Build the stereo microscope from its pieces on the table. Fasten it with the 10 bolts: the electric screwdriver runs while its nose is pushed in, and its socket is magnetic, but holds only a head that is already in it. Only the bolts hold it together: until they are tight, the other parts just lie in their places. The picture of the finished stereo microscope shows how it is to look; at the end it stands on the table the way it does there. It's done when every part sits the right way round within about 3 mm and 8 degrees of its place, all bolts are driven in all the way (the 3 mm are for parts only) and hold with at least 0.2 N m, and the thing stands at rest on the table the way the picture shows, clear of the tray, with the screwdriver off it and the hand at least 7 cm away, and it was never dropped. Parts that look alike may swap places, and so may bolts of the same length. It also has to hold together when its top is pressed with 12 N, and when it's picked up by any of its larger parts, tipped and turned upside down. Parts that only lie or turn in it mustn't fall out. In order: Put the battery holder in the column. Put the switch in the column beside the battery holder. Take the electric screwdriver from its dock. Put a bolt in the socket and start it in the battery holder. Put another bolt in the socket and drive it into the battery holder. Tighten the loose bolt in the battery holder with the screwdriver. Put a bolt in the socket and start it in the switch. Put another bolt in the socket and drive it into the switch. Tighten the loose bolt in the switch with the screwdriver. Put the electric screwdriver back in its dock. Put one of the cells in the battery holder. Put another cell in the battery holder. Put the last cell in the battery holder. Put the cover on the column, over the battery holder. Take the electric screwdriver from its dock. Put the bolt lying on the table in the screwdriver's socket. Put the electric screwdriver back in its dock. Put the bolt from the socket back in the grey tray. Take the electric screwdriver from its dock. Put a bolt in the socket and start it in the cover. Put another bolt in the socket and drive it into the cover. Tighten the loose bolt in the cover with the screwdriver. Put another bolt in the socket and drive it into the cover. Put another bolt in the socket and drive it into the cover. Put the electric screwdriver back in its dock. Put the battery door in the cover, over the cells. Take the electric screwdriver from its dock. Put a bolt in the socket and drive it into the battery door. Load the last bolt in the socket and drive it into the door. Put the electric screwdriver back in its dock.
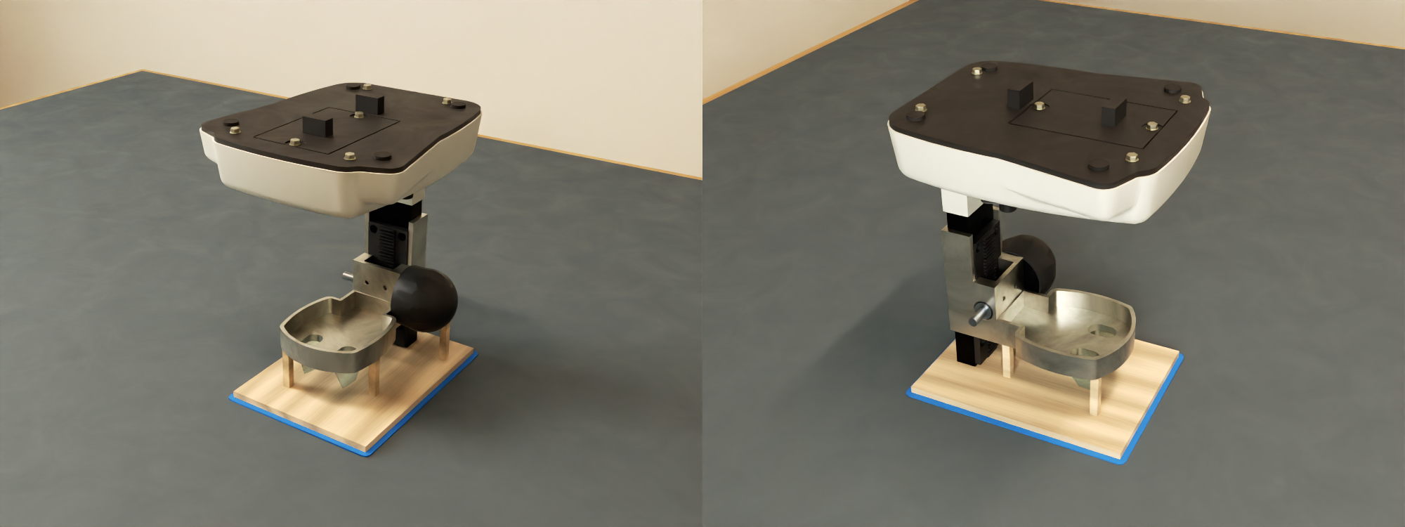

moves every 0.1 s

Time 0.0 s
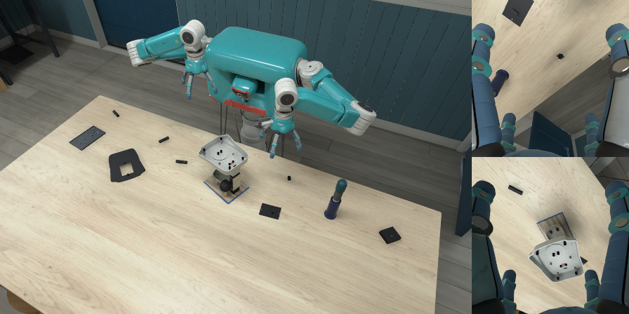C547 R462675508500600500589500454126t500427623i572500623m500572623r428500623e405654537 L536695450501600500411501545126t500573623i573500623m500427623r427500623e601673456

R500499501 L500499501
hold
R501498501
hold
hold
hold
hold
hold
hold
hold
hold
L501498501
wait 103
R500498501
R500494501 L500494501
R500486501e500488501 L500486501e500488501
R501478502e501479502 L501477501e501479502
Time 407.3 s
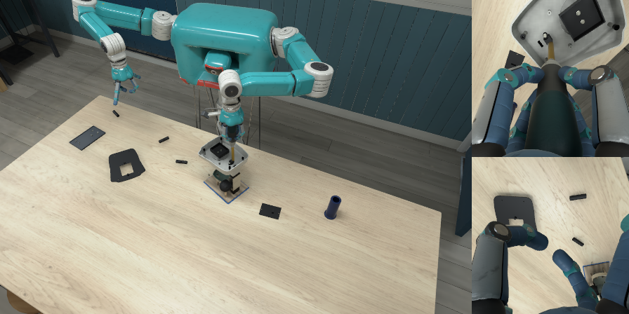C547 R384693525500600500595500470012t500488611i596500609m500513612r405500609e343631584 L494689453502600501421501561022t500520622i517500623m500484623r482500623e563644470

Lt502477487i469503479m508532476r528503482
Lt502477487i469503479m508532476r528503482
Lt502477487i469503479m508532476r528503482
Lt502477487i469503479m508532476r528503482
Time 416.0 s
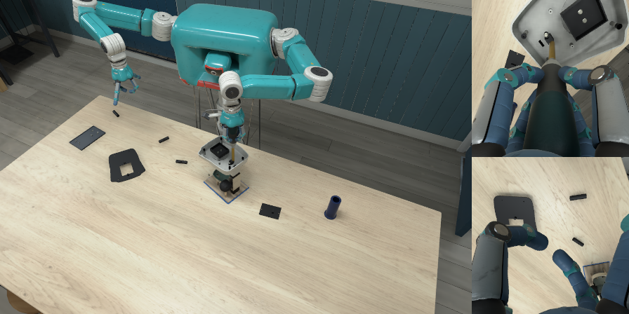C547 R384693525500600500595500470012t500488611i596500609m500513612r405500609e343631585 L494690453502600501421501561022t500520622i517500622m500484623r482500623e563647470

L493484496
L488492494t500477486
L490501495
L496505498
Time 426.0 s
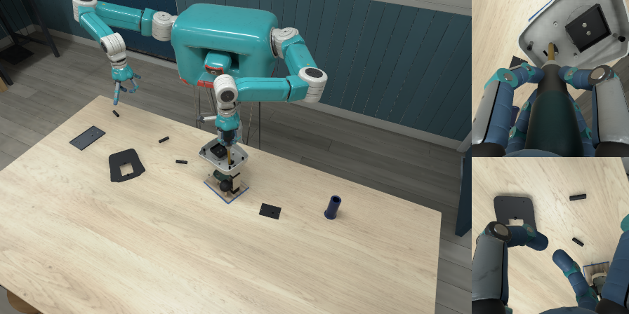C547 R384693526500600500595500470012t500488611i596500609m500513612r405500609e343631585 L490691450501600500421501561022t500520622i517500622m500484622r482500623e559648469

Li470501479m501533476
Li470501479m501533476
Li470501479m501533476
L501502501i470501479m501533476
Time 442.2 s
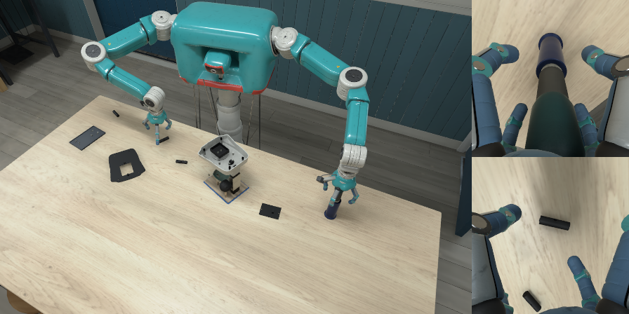C547 R407746525485596522598512513061t500458623i594500610m500532621r407500611e355663544 L589733419501600500421500561083t500548623i549500623m500452623r451500623e601661487

R519541498505492501500t500501500i501500499m500507501r497500497
R513531498504494501500r496500497
R506519499
R502508501500499500500m500512501
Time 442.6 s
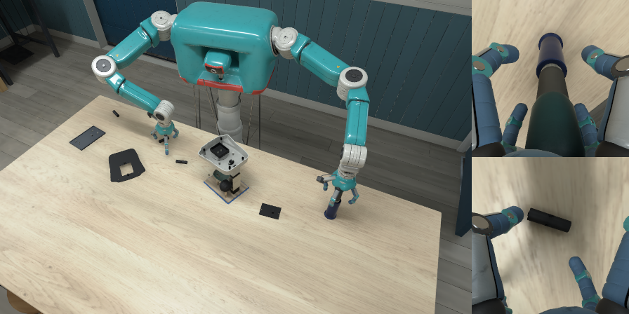C547 R412759525482595525597513520073t500456623i596500609m500542623r404500609e363674538 L589733419501600500421500561083t500548623i549500623m500452623r451500623e601661487

R501502501
R501499500
hold
Rr498500498
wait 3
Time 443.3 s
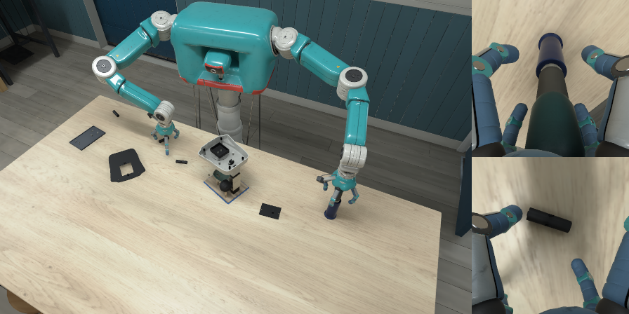C547 R412759525482595525597513521076t500455623i596500609m500545623r405500610e363674538 L589733419501600500421500561083t500548623i549500623m500452623r451500623e601661487

hold
hold
hold
hold
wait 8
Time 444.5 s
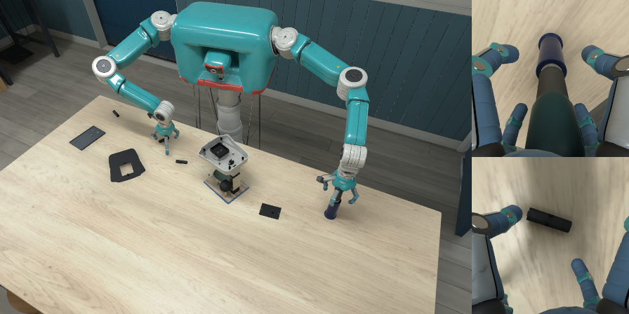C547 R412759525482595525597513520076t500455623i596500609m500545623r405500610e363674538 L589733419501600500421500561083t500548623i549500623m500452623r451500623e601661487

hold
hold
hold
hold
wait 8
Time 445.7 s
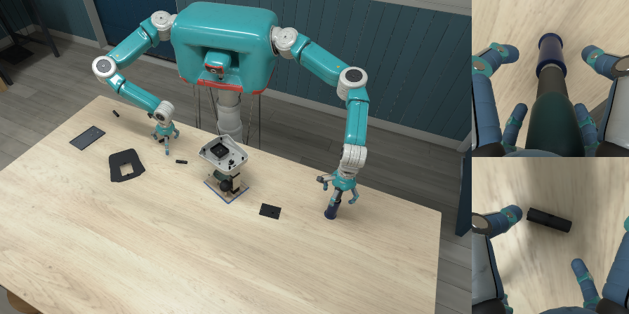C547 R412759525482595525597513521076t500455623i596500609m500545623r405500610e363674538 L589733419501600500421500561083t500548623i549500623m500452623r451500623e601661487

hold
hold
hold
hold
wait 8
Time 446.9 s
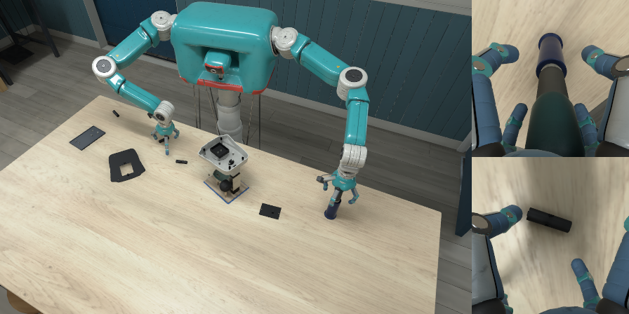C547 R412759525482595525597513521076t500455623i596500609m500545623r405500610e363674538 L589733419501600500421500561083t500548623i549500623m500452623r451500623e601661487

hold
hold
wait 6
R500498501500499500500
R502498505497492496500
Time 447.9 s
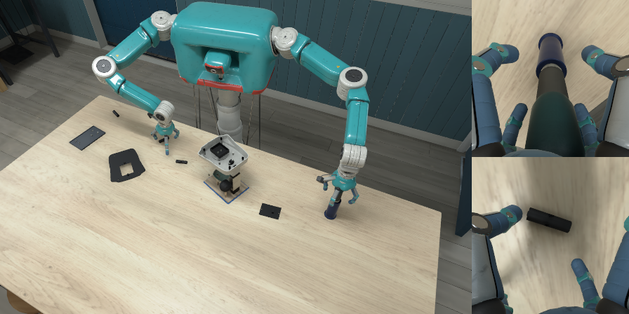C547 R412759525482595525597513521076t500455623i596500609m500545623r405500610e363674538 L589733419501600500421500561083t500548623i549500623m500452623r451500623e601661487

R505499510493485490500
R506499514490479487500
R507499515488477487500
R506500513489480490500
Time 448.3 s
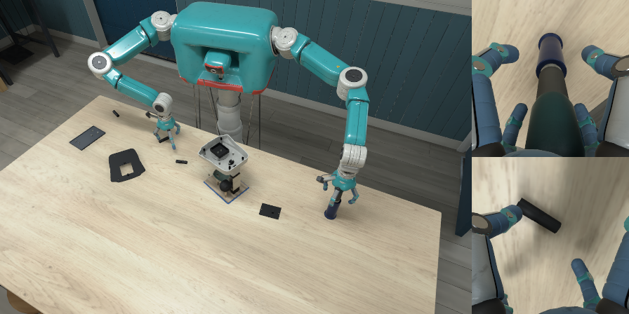C547 R414759529494599508588502547076t500455623i596500609m500545623r405500610e357673546 L589733419501600501421500561083t500548623i549500623m500452623r451500623e601661487

R504502510492485493500
R503503505496492497500
R501504502
R500503501
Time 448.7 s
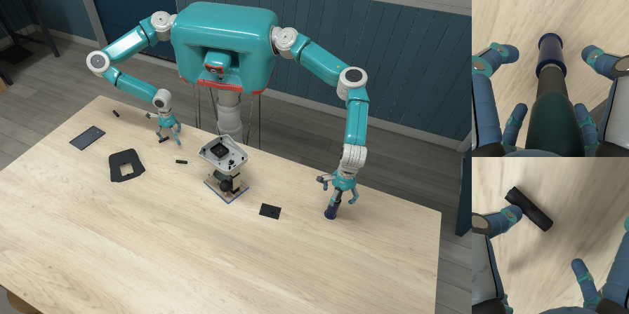C547 R416761532500600500581500559076t500455623i596500609m500545623r405500610e354674550 L589733419501600501421500561083t500548623i549500623m500452623r451500623e601661487

R500502501
R499501502
R497500503
R496500505e497496503
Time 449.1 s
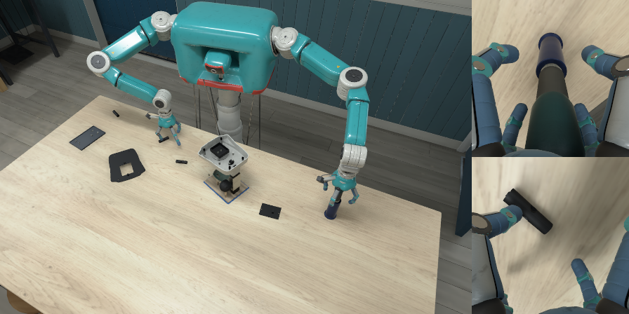C547 R415762532499600500581501559076t500455623i596500609m500545623r405500610e354675550 L589733419501600500421500561083t500548623i549500623m500452623r451500623e601661487

R496500506
R496500507
R496501507500500499500
R496501507
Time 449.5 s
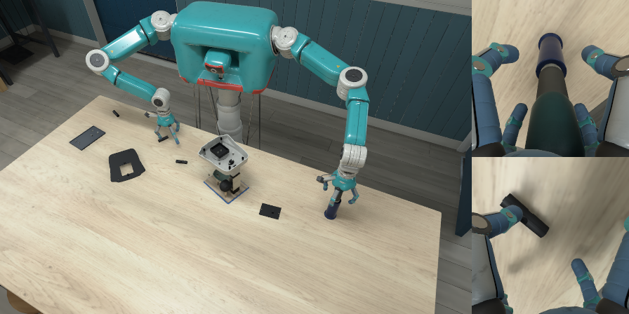C547 R413762535499600499581501559076t500455623i596500609m500545623r405500610e353674552 L589733419501600501421500561083t500548623i549500623m500452623r451500623e601661487

R496501507t500500501
R497501505
hold
hold
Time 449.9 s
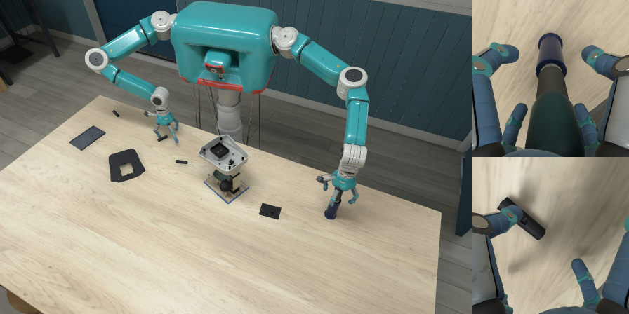C547 R412762536499600499581501559076t500455623i596500609m500545623r405500610e352673554 L589733419501600500421500561083t500548623i549500623m500452623r451500623e601661487

R500500501
R500499501
R500498501
R500495500
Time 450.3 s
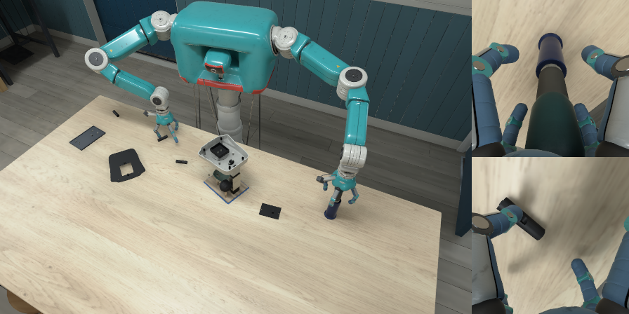C547 R412762537499600499581501559076t500455624i596500609m500545623r405500610e351673554 L589733419501600501421500561083t500548623i549500623m500452623r451500623e601661487

R499492499
R494491494
R489493488
R486497485
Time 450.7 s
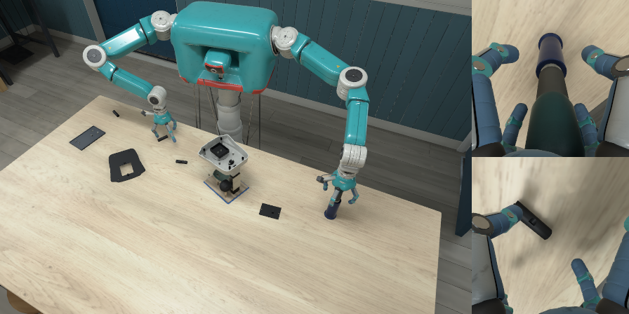C547 R409759534500600500581500559076t500455624i596500609m500545623r405500610e350670555 L589733419501600500421500561083t500548623i549500623m500452623r451500623e601661487

R486499487
R491499492e499493498
hold
hold
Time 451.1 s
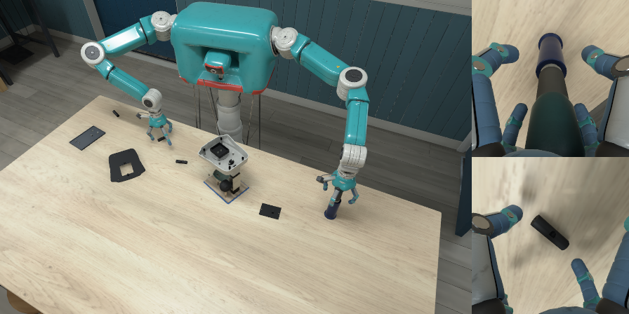C547 R405759530500600500581500559076t500455624i596500609m500545623r405500610e349667555 L589733419501600500421500561083t500548623i549500623m500452623r451500623e601661487

hold
hold
hold
R500499500
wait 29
R504498502
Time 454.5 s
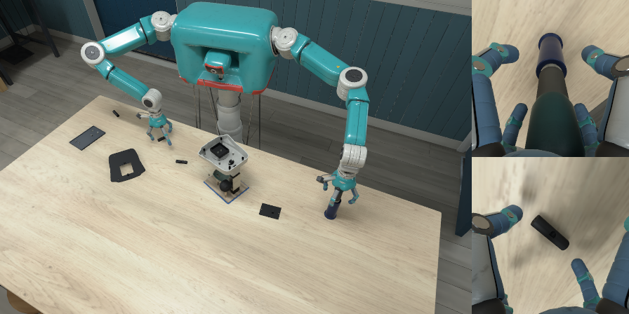C547 R405759530500600500581500559076t500455624i596500609m500545623r405500610e349667555 L589733419501600500421500561083t500548623i549500623m500452623r451500623e601661487

R514496506
R520496508
R520498508
R515502506501500500500
